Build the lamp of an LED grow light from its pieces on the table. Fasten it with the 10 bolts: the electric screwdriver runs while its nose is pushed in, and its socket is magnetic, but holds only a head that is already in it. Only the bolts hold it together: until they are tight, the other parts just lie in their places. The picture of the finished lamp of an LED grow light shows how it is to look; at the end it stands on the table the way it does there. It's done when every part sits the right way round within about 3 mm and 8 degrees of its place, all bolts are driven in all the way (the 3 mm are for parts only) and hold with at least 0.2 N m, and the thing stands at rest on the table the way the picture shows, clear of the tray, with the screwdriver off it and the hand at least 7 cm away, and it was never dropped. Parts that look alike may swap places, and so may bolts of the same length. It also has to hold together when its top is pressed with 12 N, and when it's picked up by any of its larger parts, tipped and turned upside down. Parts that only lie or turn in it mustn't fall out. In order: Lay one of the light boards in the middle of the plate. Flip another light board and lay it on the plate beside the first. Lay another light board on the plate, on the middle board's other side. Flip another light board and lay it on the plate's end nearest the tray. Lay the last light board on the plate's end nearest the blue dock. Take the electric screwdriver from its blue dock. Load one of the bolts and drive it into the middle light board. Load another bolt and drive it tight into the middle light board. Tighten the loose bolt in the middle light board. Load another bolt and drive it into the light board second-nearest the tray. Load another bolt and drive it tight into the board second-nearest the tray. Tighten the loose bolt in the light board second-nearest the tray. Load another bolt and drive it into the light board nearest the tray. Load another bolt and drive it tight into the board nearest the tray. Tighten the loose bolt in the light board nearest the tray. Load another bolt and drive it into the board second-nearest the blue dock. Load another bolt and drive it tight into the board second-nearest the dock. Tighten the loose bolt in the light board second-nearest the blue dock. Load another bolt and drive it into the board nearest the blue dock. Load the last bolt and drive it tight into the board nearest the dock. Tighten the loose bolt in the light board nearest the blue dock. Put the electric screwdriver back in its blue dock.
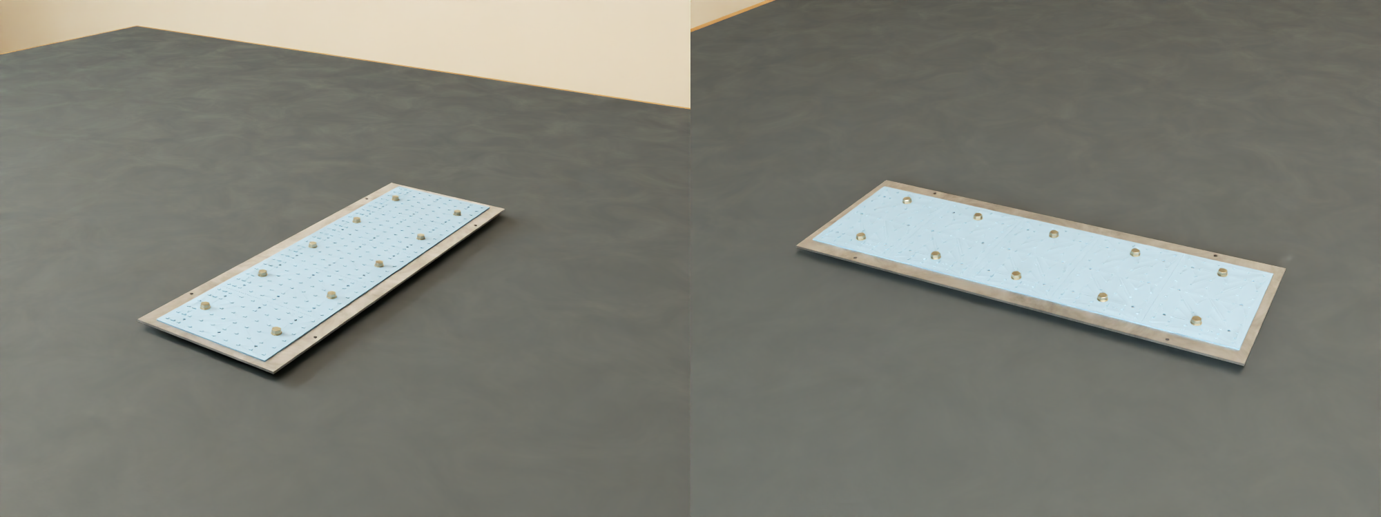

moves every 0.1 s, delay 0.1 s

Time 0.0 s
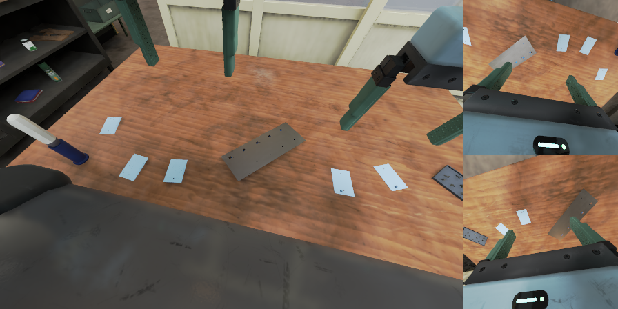C558 R559541287500600500402500521110e622522259 L486529308500600500402500522110e416508308

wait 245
L498502500
L491508500e487499496
L483516500e474497490
L473525500501501500500e462496485
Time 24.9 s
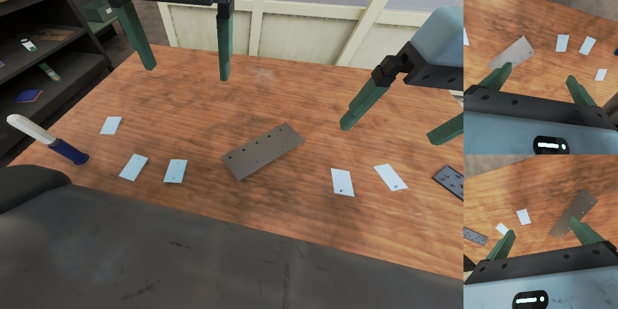C558 R559541287500600500402500521110e621522259 L483531308500600500402500522110e414508307

L466531500e456502482
L461533500501501499500
L459536500500501499474
L459535501501501500500e458525479
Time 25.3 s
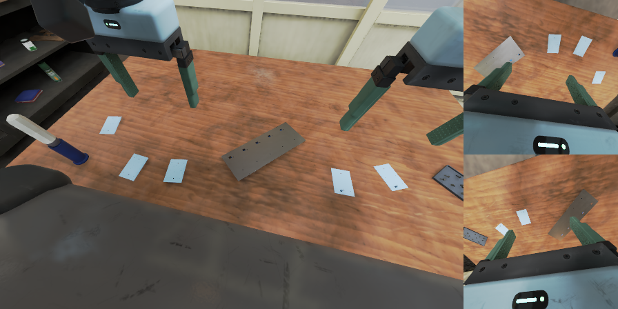C558 R559541287500600500402500521110e622522259 L468545308501600501403501523110e396510300

L459536502501501500500
L459535501501502500500
L459534501501502500500
L459535502501502500500e466520466
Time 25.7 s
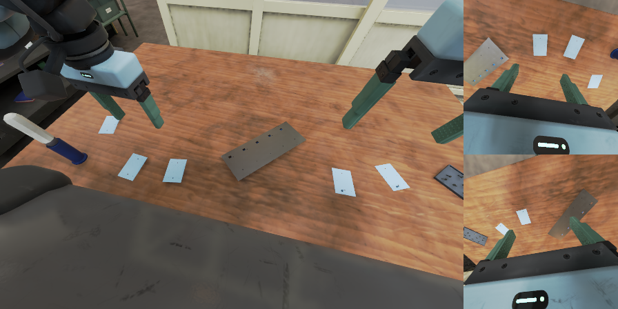C558 R559540287500600500402500521110e621521259 L450560308501600503403501526084e379521289

L460535503501502500500
L460536501502501500500
L460538500502501500500
L462537501502502500500
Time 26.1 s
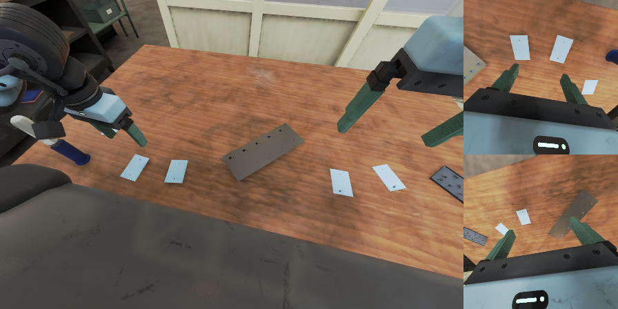C558 R559543288500600500402500521110e622523259 L433578310502600505404501528084e365532274

L465539502501502500500
L470543501501501500500e489511471
L477543501501501500500
L486538500501501500500
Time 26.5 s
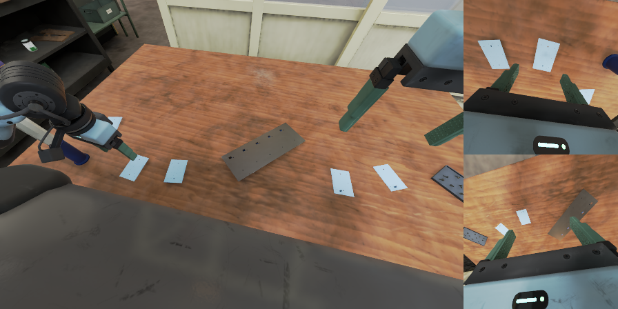C558 R559542287500600500402500521110e622522259 L418595310503600506405501530084e358535258

L493529501
L497521500501500500500
L499513500
hold
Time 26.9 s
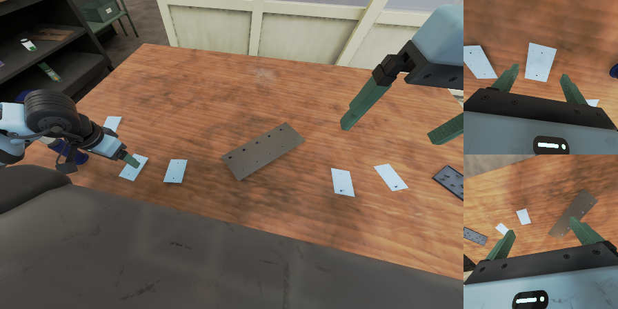C558 R559541287500600500402500521110e622522259 L415606310503600507405501531084e357537255

hold
hold
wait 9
L500501500
L502507501
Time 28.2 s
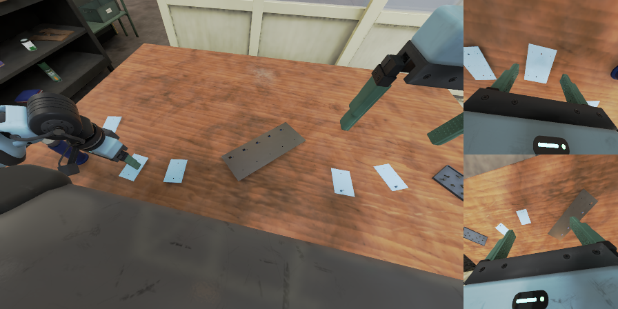C558 R559541287500600500402500521110e622522259 L415607310503600507405501531084e357537255

L504514502
L504516502
L503515501
L501512500
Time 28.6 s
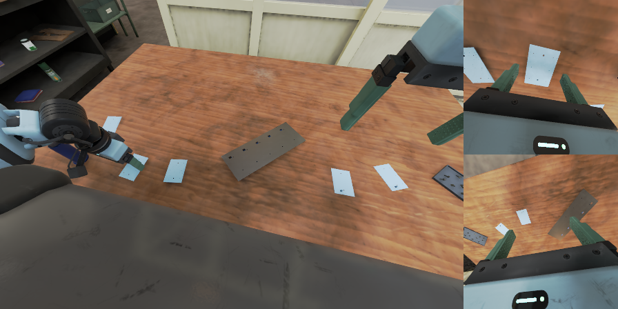C558 R559541287500600500402500521110e622522259 L417612310503600507405501531084e358538258

L500509500
L500506500
L500504500
hold
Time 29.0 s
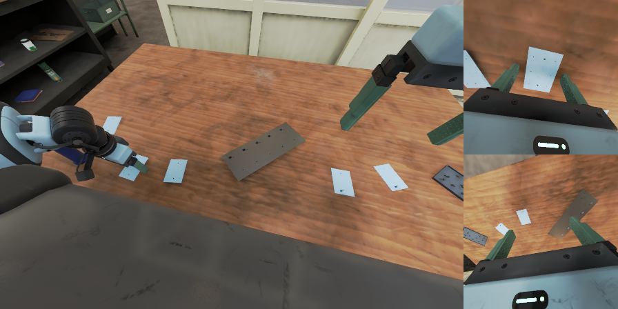C558 R559541287500600500402500521110e622522259 L417616310503600507405501531084e358539259

hold
hold
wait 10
L500500500500499500473
hold
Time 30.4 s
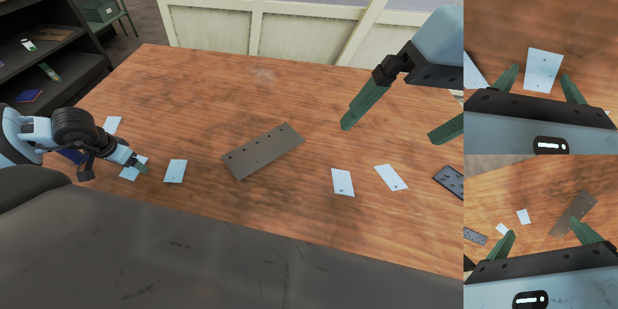C558 R559541287500600500402500521110e622522259 L417616310503600507405501531083e358539259

hold
hold
R500501500 L500498500
R499506501e502500498 L500490501
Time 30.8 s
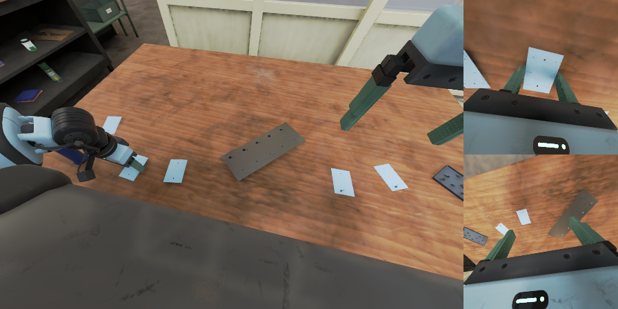C558 R559541287500600500402500521110e622522259 L417616310503600507405501530059e358539259

R499513501e503500496 L502481501500499500497
R498519502e504500495 L507472502499495500500
R498523503e505499494 L515468503499490500500
R496528503e505497494 L529474506499485500500
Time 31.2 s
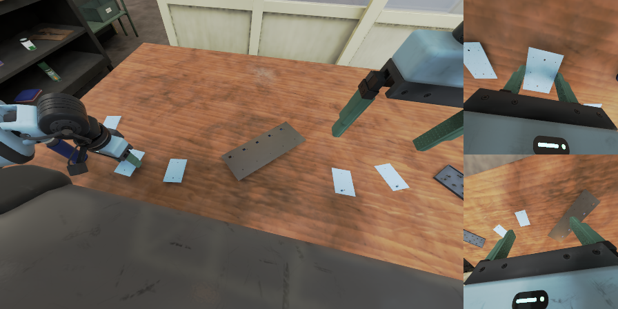C558 R558547288501600500402501521110e623522258 L419606311503600507403501525059e358538259

R495535503500499500474e504499495 L542485507498482499500e519503542
R495538504 L546493509497482499500
R496538504 L546496509498482500500
R495534505e500515504 L546498510499482499500
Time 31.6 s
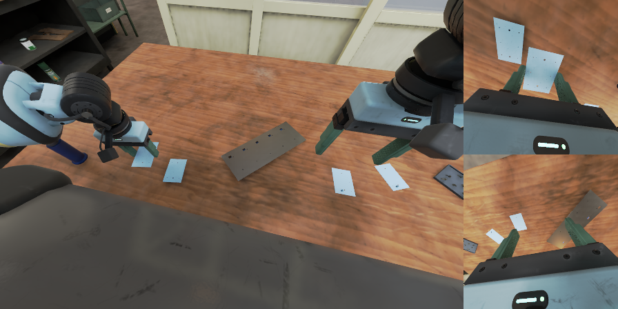C558 R556562289501600500402501520086e624522257 L436600314502600504400502500059e365538274

R495536505 L546504510498483499500
R495537505 L546505510498484500500
R495538504 L547506510499484500500
R496538503500499500500 L548506508499485499500
